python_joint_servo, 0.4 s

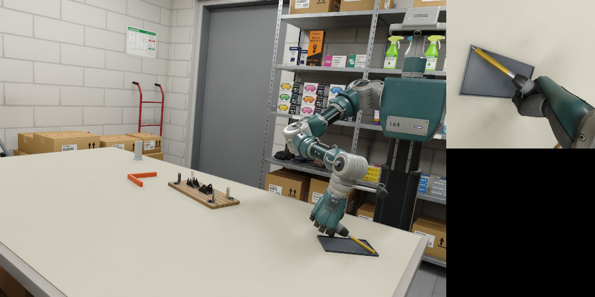R joints 56 24 -73 82 50 -99 41, 494 -89 25, -58 -34 -74, 78 2 -62, 0, tips 35 65 102, 20 39 66, 6 38 66, -10 35 60, -23 34 57. Torso joints 702. Base. Camera 1482 225 420, -79 -58 -18, -60 79 9
arm.servo_j([0.973, 0.422, -1.282, 1.437, 0.870, -1.725, 0.715])
arm.gripper.move(0.000)
arm.move_thumb(0.035, 0.065, 0.102)
arm.move_index(0.020, 0.039, 0.066)
arm.move_middle(0.006, 0.038, 0.066)
arm.move_ring(-0.010, 0.035, 0.060)
arm.move_little(-0.023, 0.034, 0.057)
torso.move(0.702)
base.move(0.000, 0.000, 0.000)

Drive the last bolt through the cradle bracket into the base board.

arm.servo_j([0.941, 0.525, -1.339, 1.629, 0.685, -1.539, 0.776])
arm.move_thumb(0.034, 0.065, 0.102)
arm.move_index(0.020, 0.047, 0.057)
arm.move_middle(0.006, 0.046, 0.059)
arm.move_ring(-0.010, 0.044, 0.056)
arm.move_little(-0.023, 0.040, 0.050)
